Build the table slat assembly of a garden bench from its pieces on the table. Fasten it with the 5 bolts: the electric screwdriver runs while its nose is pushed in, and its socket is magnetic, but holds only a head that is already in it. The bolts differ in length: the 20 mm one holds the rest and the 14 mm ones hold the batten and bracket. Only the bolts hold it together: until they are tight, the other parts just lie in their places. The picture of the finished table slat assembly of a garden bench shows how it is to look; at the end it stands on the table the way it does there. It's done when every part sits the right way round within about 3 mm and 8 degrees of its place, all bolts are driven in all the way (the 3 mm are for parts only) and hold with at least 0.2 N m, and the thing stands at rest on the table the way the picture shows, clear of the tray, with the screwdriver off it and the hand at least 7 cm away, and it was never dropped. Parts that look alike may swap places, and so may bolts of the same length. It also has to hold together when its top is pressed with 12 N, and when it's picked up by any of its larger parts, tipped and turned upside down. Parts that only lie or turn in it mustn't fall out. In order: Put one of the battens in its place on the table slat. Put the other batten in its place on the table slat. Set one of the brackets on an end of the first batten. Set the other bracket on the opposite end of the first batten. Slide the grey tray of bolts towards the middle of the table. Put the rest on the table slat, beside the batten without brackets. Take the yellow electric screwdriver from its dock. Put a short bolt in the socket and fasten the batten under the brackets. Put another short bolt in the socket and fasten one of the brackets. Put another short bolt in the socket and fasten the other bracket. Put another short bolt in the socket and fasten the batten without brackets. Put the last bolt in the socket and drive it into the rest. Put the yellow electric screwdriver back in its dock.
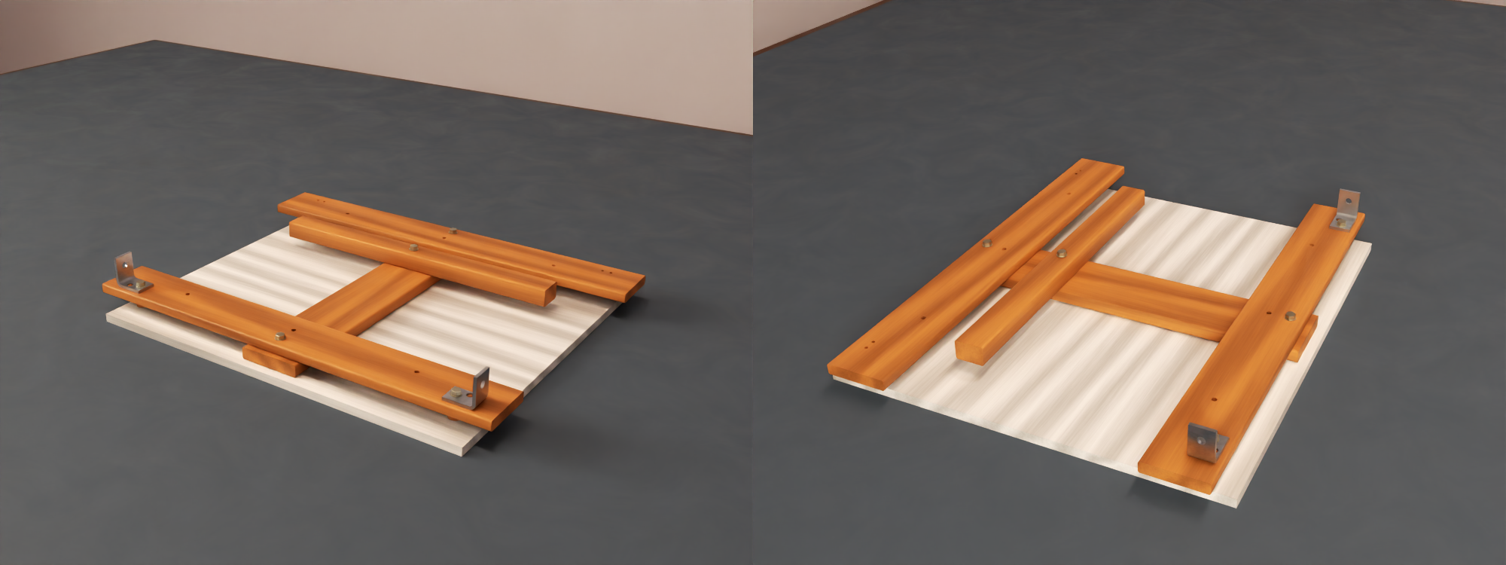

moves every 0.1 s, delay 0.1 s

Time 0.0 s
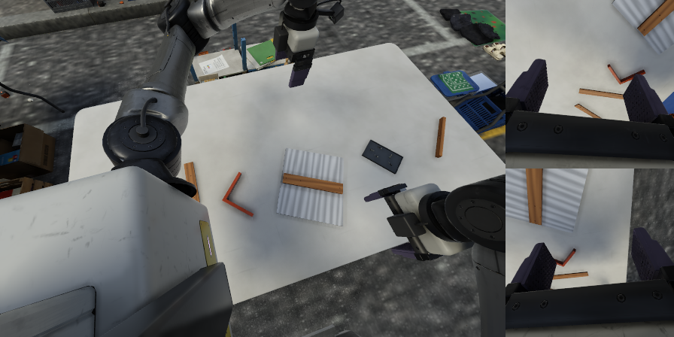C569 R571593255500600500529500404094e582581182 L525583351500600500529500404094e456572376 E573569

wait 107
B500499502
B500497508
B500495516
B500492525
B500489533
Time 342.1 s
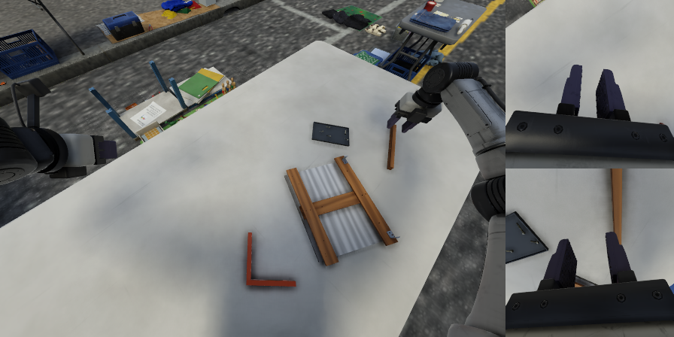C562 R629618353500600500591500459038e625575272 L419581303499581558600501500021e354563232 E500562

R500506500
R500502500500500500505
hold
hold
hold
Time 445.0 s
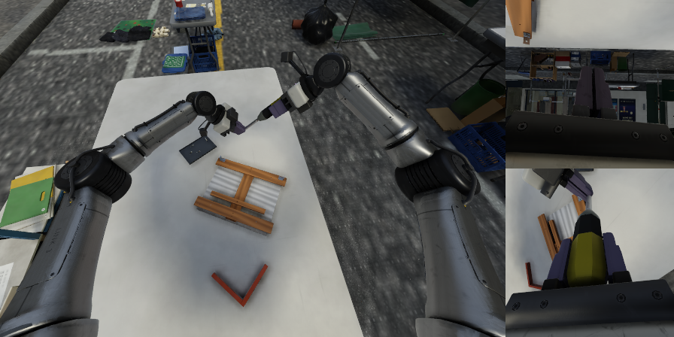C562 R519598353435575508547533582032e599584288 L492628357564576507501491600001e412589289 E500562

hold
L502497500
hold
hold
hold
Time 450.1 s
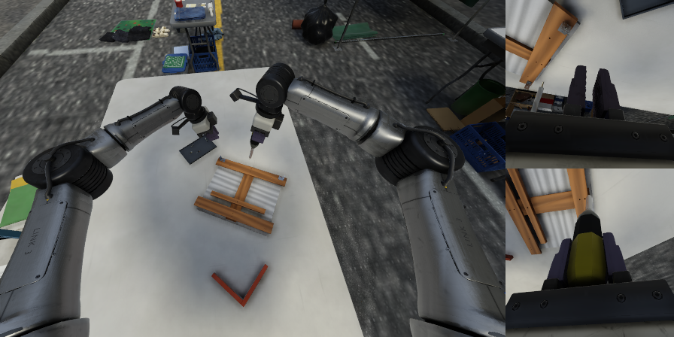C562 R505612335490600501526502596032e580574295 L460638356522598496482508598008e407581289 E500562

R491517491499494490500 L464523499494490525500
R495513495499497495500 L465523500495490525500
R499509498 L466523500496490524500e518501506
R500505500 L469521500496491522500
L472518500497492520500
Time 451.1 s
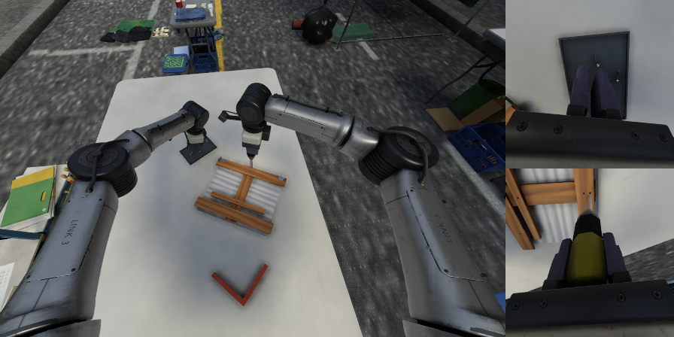C562 R502620332500600499521501598032e575576296 L434656355466592483456500590008e419585292 E500562

hold
hold
hold
hold
hold
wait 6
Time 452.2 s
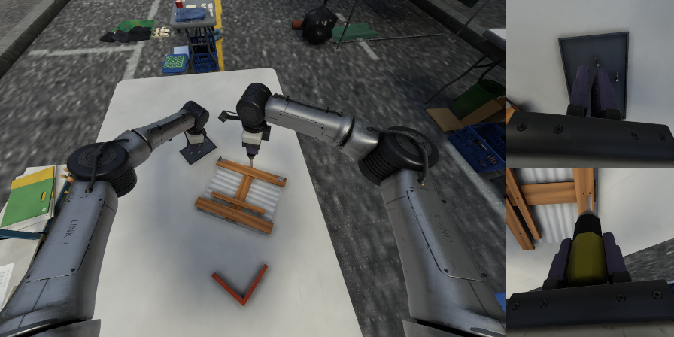C562 R502620332500600499521501598032e575576296 L434656355466593483456500590008e419585292 E500562

hold
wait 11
R500499501
R500500501
R500501501
R499502501
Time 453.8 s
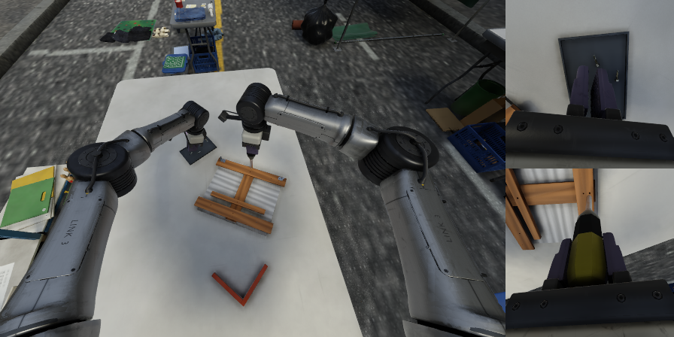C562 R502620333500600499521501598032e575577296 L434656355466593483456500590008e419585292 E500562

R499502502
hold
R500500501
hold
hold
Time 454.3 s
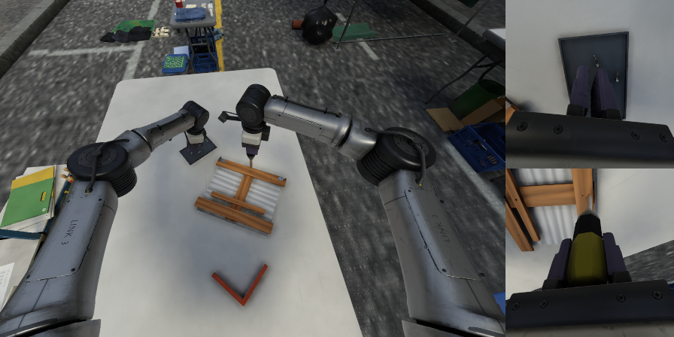C562 R502621333500600499521501598032e575577296 L434656355466593483456500590008e419585292 E500562

hold
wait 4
R500500500
R500502500
R500503500
R500502500
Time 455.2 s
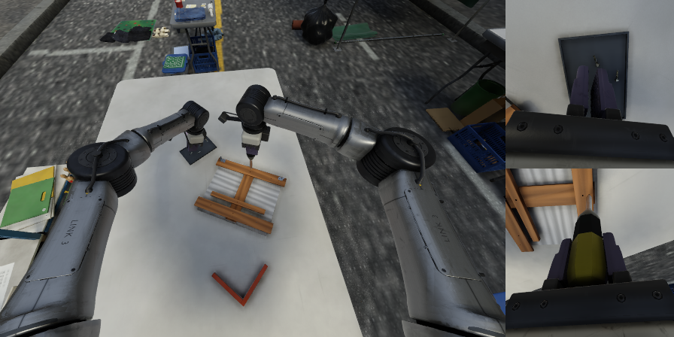C562 R502622333500600499521501598032e575577296 L434656355466593483456500590008e419585292 E500562

R500501500
hold
R500500501
hold
hold
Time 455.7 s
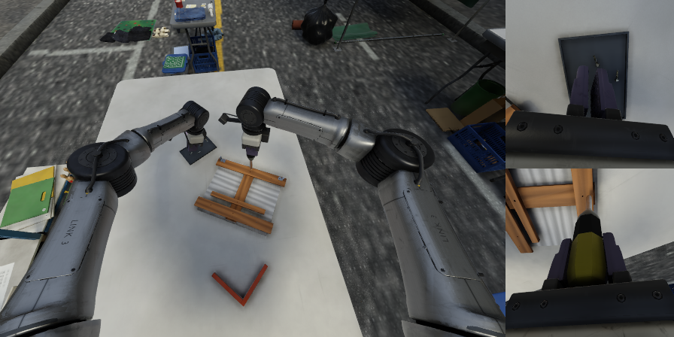C562 R502623333500600499521501598032e575578296 L434656355466593483456500590008e419585292 E500562

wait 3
R500499500
R500500500
R500501500
R500502500
R500503500
R500502501
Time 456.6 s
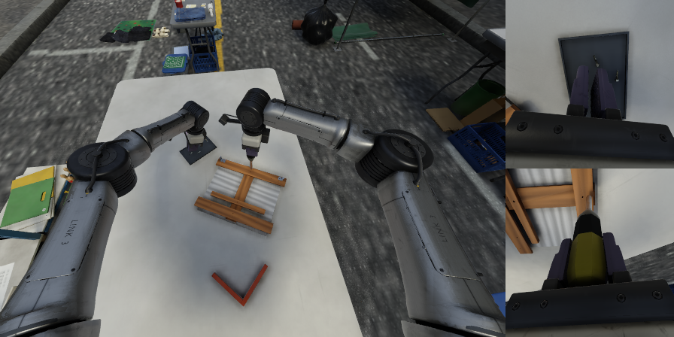C562 R502624333500600499521501598032e575579296 L434656355466593483456500590008e419585292 E500562

hold
R500501500
R500502500
R500502500
hold
R499502500
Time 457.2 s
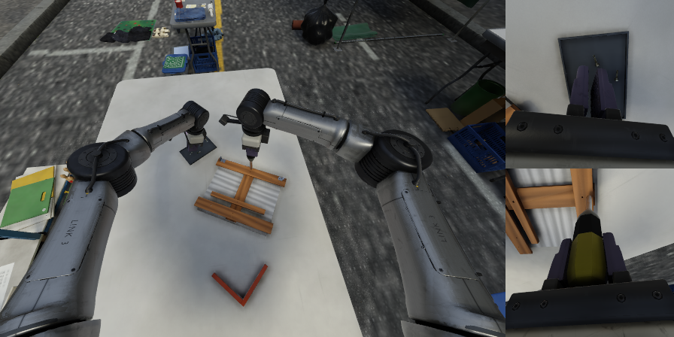C562 R502624333500600499521501598032e575579296 L434656356466593483456500590008e419585292 E500562

R500503500
hold
R500503500
R500503499
hold
R500504500
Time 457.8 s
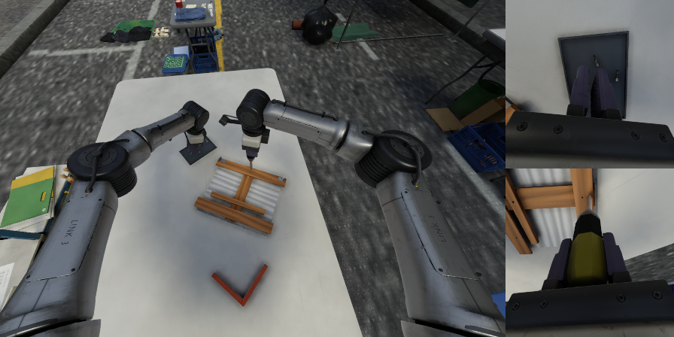C562 R502625333500600499521501598032e575579296 L434656356466593483456500590008e419585292 E500562

hold
hold
hold
hold
hold
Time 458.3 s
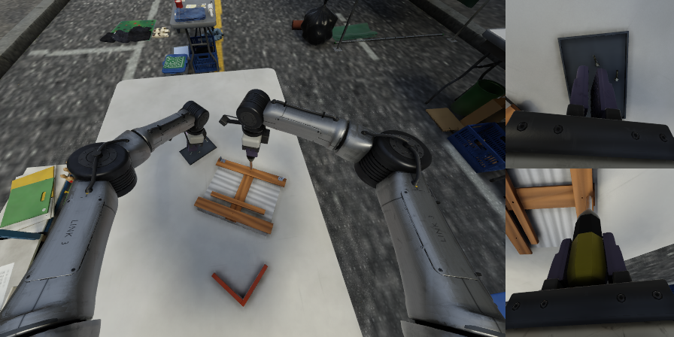C562 R502625333500600499521501598032e575579296 L434656356466593483456500590008e419585292 E500562

hold
R500504500
hold
hold
hold
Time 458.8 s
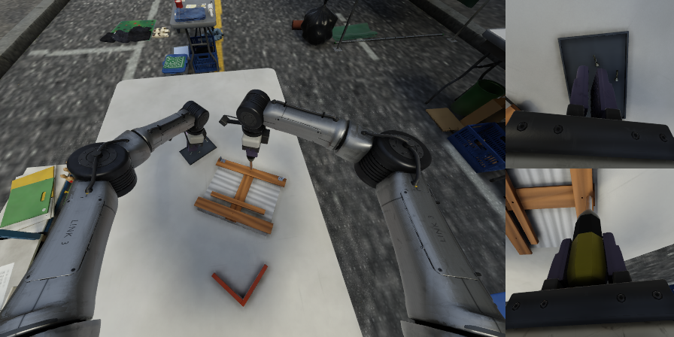C562 R502625333500600499521501598032e574579296 L434656356466593483456500590008e419585292 E500562

hold
hold
hold
hold
R500504500
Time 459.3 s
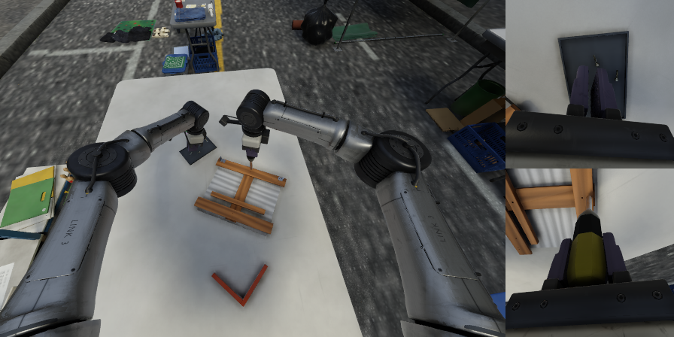C562 R502625333500600499521501598032e574579296 L434656356466593483456500590008e419585292 E500562

hold
hold
hold
hold
hold
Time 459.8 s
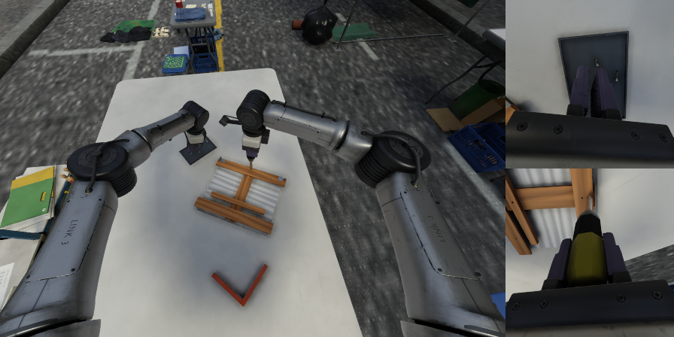C562 R502625333500600499521501598032e574580296 L434656356466593483456500590008e419585292 E500562

hold
hold
R499504500
hold
R500504500501500500500
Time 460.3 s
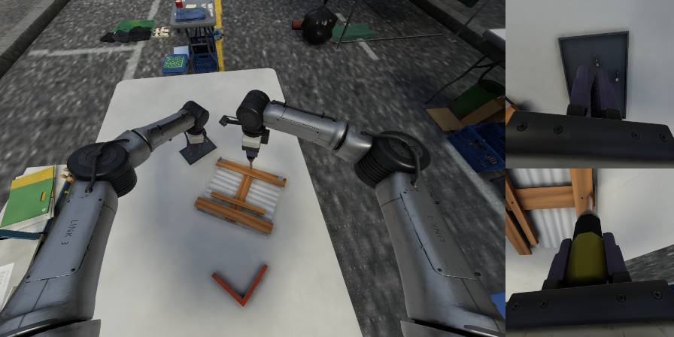C562 R502625333500600499521501598032e574580296 L434656356466593483456500590008e419585292 E500562

hold
hold
hold
hold
hold
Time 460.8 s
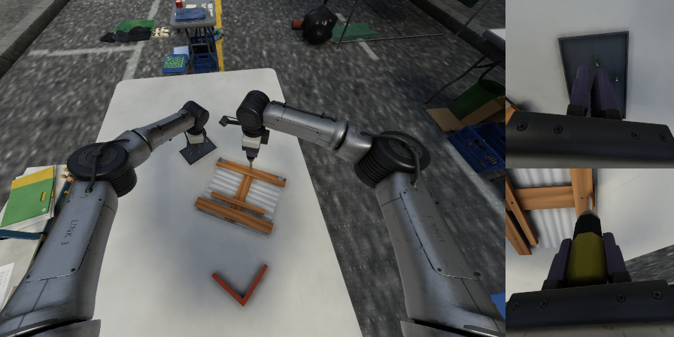C562 R502626333500600499521501598032e574580296 L434656356466593483456500590008e419585292 E500562

hold
hold
hold
R500504500
hold
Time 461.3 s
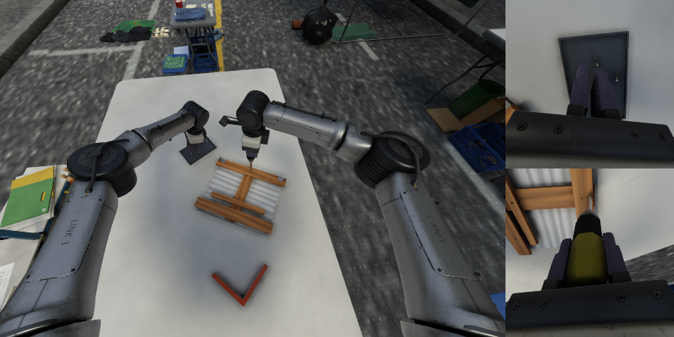C562 R502626333500600499521501598032e574580296 L434656356466593483456500590008e419585292 E500562

hold
hold
hold
hold
R500504500
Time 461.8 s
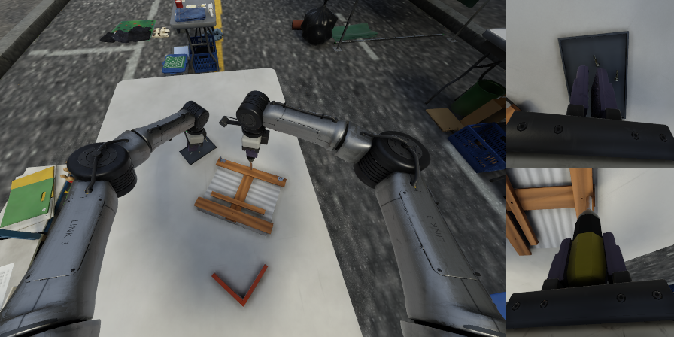C562 R502626333500600499521501598032e574580296 L434656356466593483456500590008e419585292 E500562

hold
hold
hold
hold
hold
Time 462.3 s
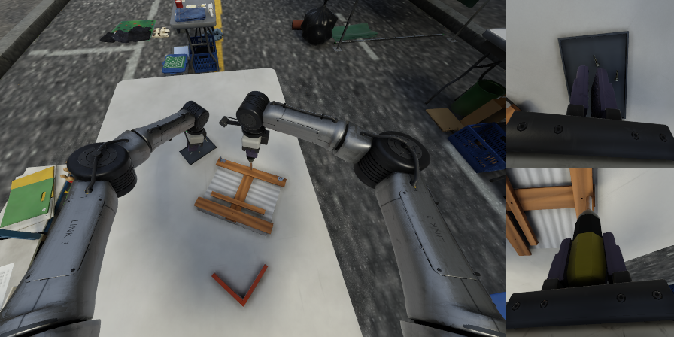C562 R502626333500600499521501598032e574580296 L434656356466593483456500590008e419585292 E500562

hold
hold
hold
hold
hold
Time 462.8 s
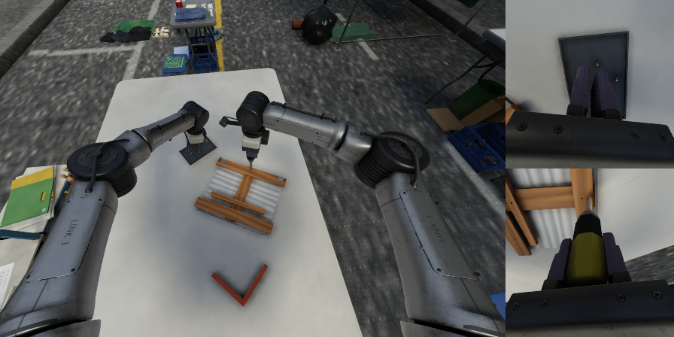C562 R502626333500600499521501598032e574580296 L434656356466593483456500590008e419585292 E500562

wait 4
R500503500
R500501499501500500500
R501500496504500500500
R502500490508500501500
R502502485512500502500
R503503482515500502500
R502503481516500502500
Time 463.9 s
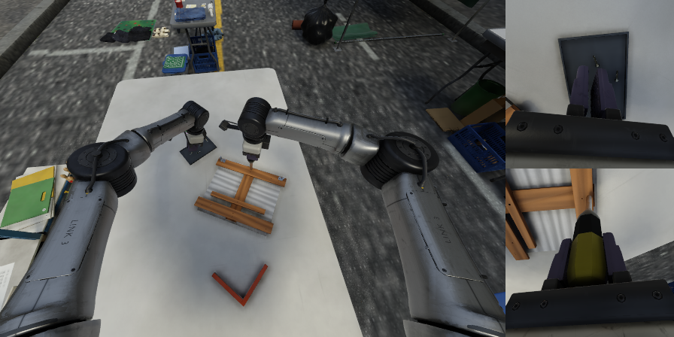C562 R502626329499599510521491597032e579580295 L434656355466593483456500590008e419585292 E500562

R503503482515500502500
R502501485512500502500 L500500501
R502495492507500501500e507495499
R501491496
R500490500501500501500
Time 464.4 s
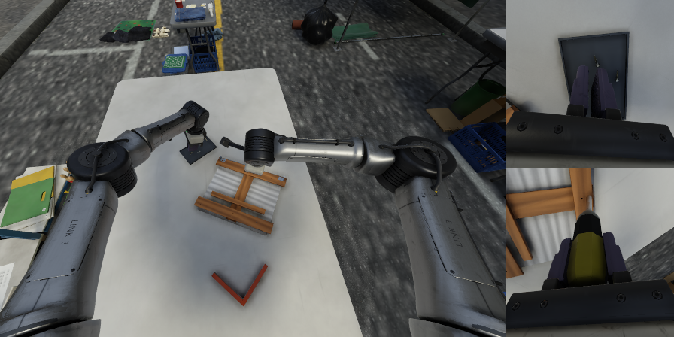C562 R504626321496594533522469593032e586580293 L434655356466593483456500590008e419585292 E500562

R500492500
hold
hold
hold
hold
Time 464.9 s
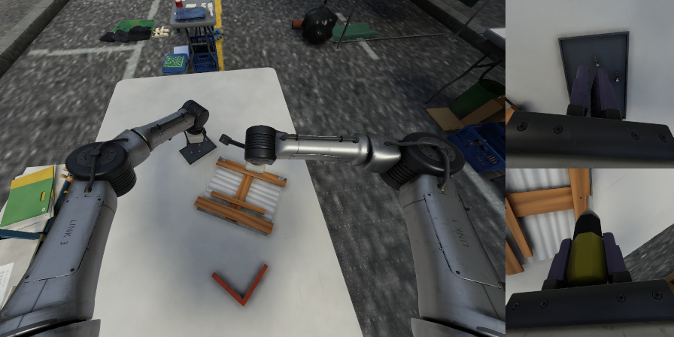C562 R504623321495594533522468592032e587578293 L434655356466593483456500590008e419585292 E500562

hold
hold
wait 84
L500504500500499500500
L500508500
L500513500
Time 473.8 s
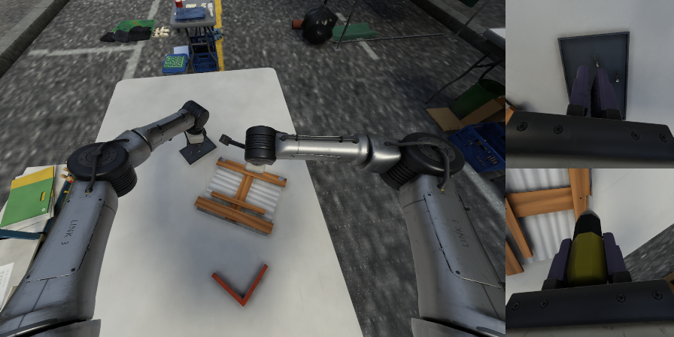C562 R504623321495594533522468592032e587578293 L434656355466592483455500589008e419585292 E500562

L500515501
L501516501500499500500
L501515500
L500511500
L500507500
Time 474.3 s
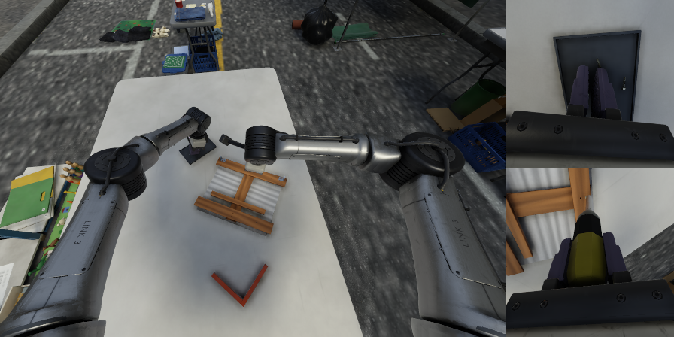C562 R504623321495594533522468592032e587578293 L434664355466592482454500589008e423591292 E500562

L500503501
hold
hold
L500502500500500500492
hold
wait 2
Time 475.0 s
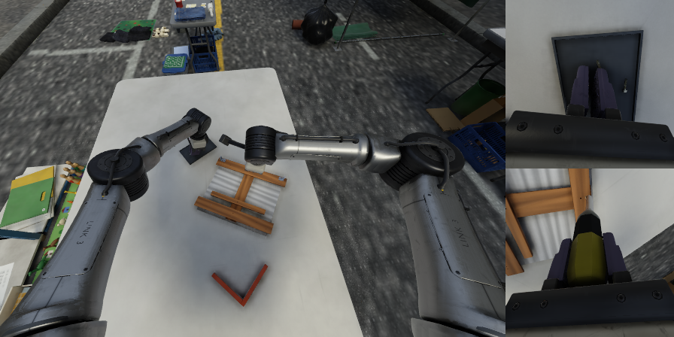C562 R504623321495594533522468592032e587578293 L434664356466593482454500589003e424591292 E500562

hold
hold
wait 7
L502502500
L504502501
L507501503
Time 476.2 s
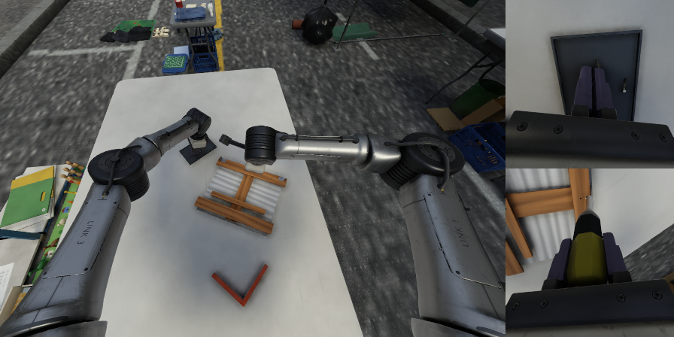C562 R504623321495594533522468592032e587578293 L435664356466592482454500589002e424591292 E500562

L510500505
L510500505
L508500504
L503499503500499500500
hold
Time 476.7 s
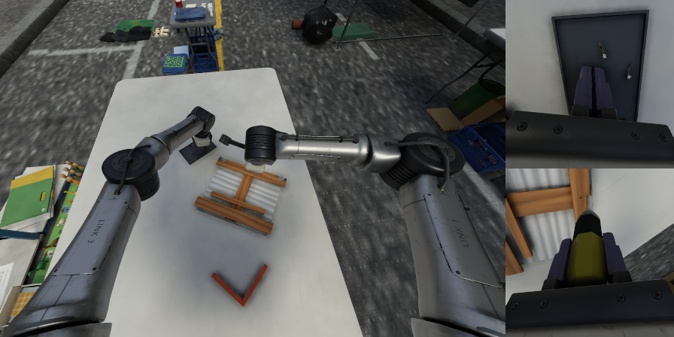C562 R504623321495594533522468592032e587578293 L439664358466592482454500589002e430593293 E500562

hold
L500500500
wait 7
L500500500500500500514
L500500500500500500507
hold
hold
hold
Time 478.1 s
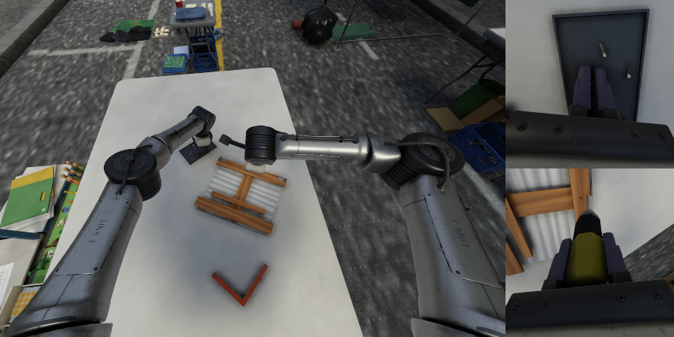C562 R504623321495594533522468592032e587578293 L439664358466592482453500589009e431593293 E500562

hold
L500500501501500498500
L500501501502500496500
L499501500504500492500e479494497
L500502500507500488500
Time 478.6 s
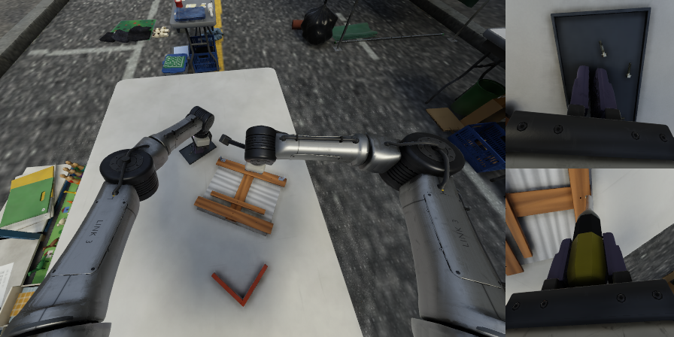C562 R504623321495594533522468592032e587578293 L439664358470594484454500589008e429593293 E500562

L499502500508500485500
L500503500508500484500
L500502500507500485500
L501502501506500488500
L500502501504500492500
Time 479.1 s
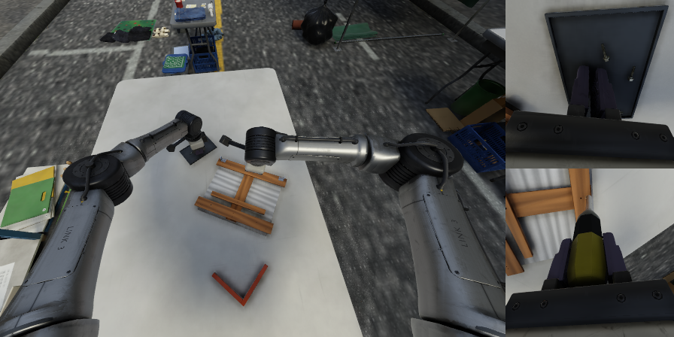C562 R504624321495594533522468592032e587578293 L439666358496600498454500589007e411592288 E500562

hold
L500501500
hold
L501501500500500500493
hold
hold
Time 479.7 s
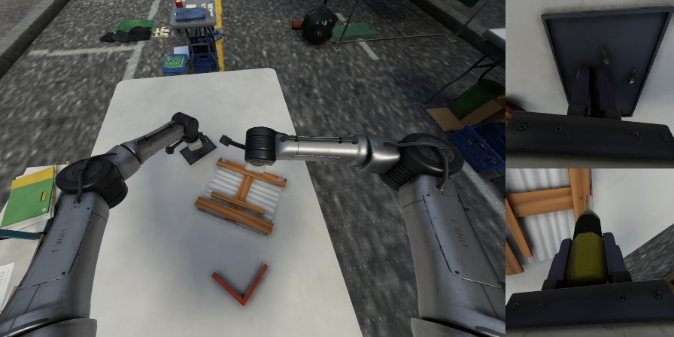C562 R504624321495594533522468592032e587578293 L439667358500600499454500589007e409593287 E500562

hold
L500500500
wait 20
R500498500
R500494501 L500498500
R502489503501499502500 L501494500
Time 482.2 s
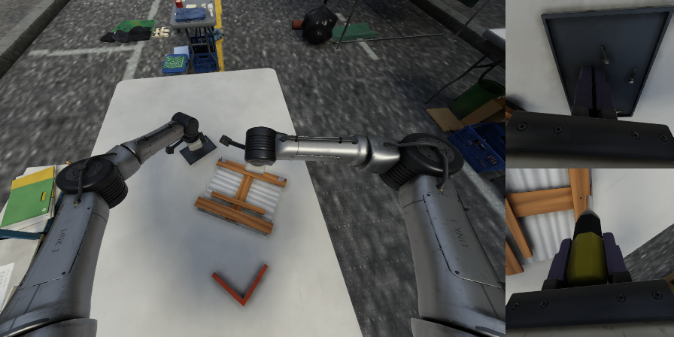C562 R504624321495594533522468592032e587578293 L439667358500600499454500589002e409593287 E500562

R505482506503496505500 L503488501500502498500
R510476510504493508500 L507484501500504496500
R515471516506491512500 L515480501500508493500
R519470521507488516500 L523477501501513491500
R521470523509487518500 L532475502501519487500e501492503
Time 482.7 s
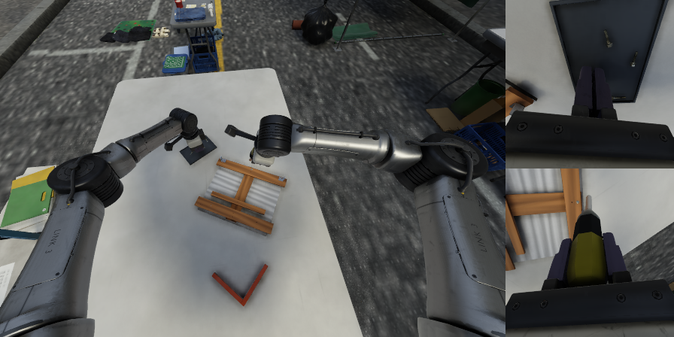C562 R507614325482591537517466592032e596576290 L442660358505600499459503591002e407591287 E500562

R522471522510487518500 L537475502502522484500
R519474520509489516500 L540474503503524482500
R516478517508491513500e524501484 L540474503505524481500
R511487512506494509500 L541475503506523481500
R507492507504497505500 L540475502508522481500
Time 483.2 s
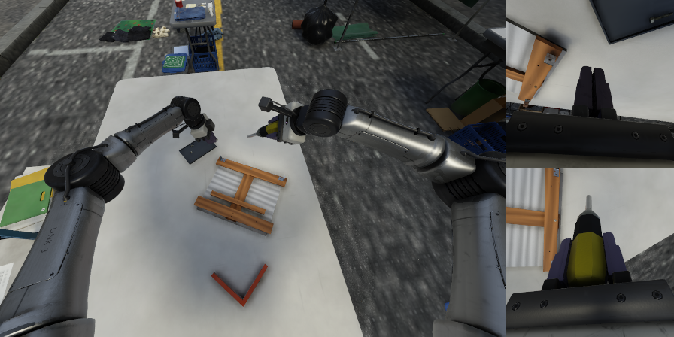C562 R517600336449575542509456589032e613577281 L461646360532595497498503600002e410588289 E500562

L540475501509522481500
R499500501 L538476501509520482500
R497503502500500501500 L536482500508516485500
R497504503 L531489499507512488500e513503502
R497503503 L525496497505508493500
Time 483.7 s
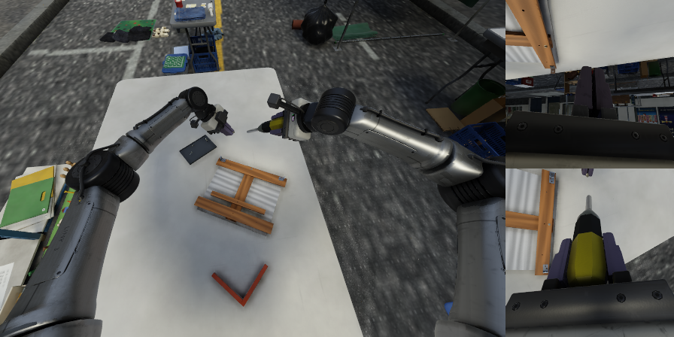C562 R518599338444571543509453588032e615578279 L481634360558581494532484593002e417591290 E500562

R497503502 L518500497503504496500
L511503498
L506503499
hold
hold
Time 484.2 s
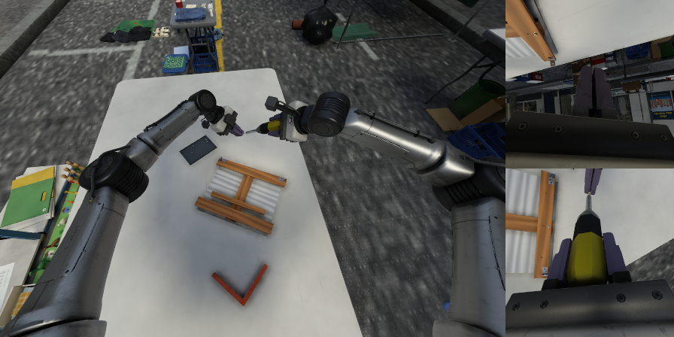C562 R517602339444571543509453588032e614579280 L490635359564577493538477590002e421593291 E500562

hold
R500499501
hold
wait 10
L501499500
L502497499
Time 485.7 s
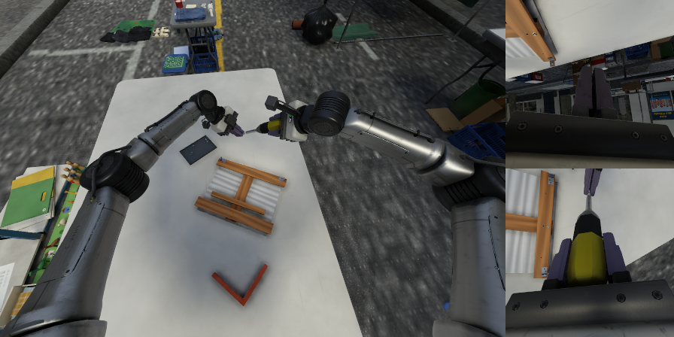C562 R517602339444571543509453588032e614579280 L490635359564577493538477590002e421593291 E500562

L503495497
L503493496
L504492496
L504492496
L503493497
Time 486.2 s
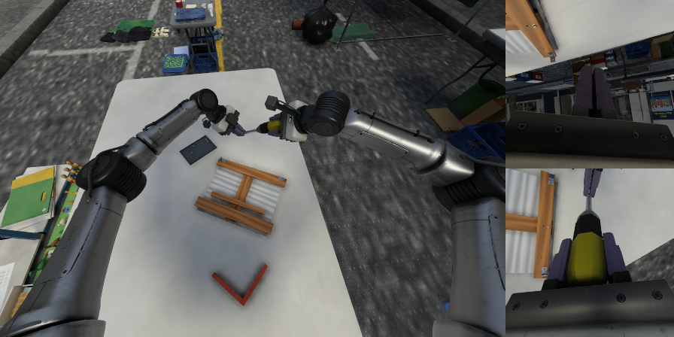C562 R517602339444571543509453588032e614579280 L492632357564577493538477590002e419592291 E500562

L502496498
hold
hold
R500499500 L501499500
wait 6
L501498499
L502497498
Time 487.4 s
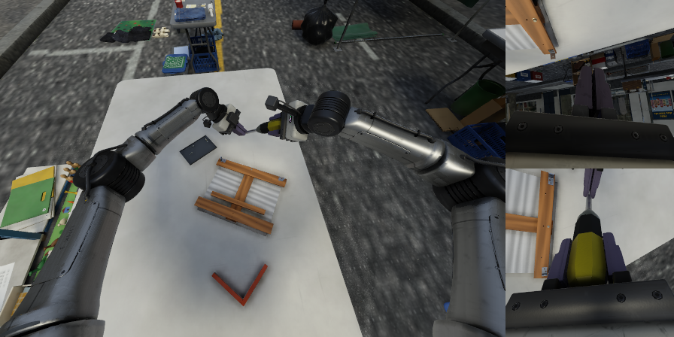C562 R517601339444571543509453588032e614579280 L493630356564577493538477590002e419592291 E500562

L503496498
L504496498
L504496498
hold
hold
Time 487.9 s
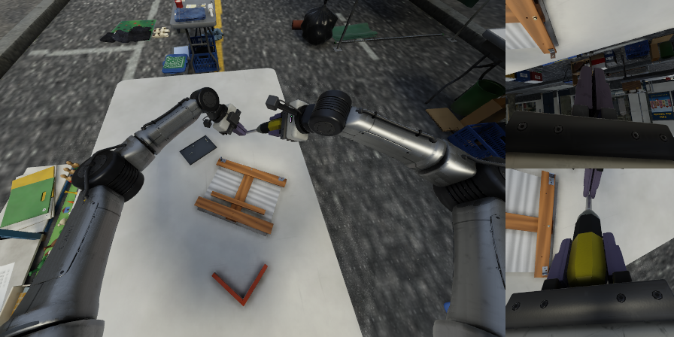C562 R518601338444571543509454588032e614579280 L493630356563577494537477590002e418591291 E500562

L503497499
hold
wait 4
L502498499500500499514
L502498499500500499512
hold
